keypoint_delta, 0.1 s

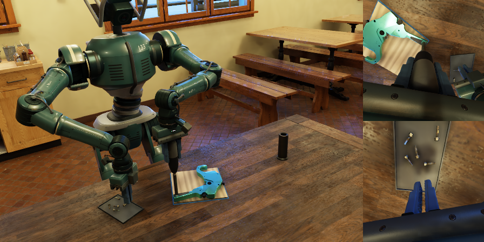R -240 689 943, 0 100 0, 37 0 93, 7. L -72 549 976, 0 100 0, -87 0 -49, 36. Base. Camera 740, -3 39 92, 100 7 0

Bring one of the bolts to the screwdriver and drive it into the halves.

R500501499499500496502500504 L501512500531500517470500482
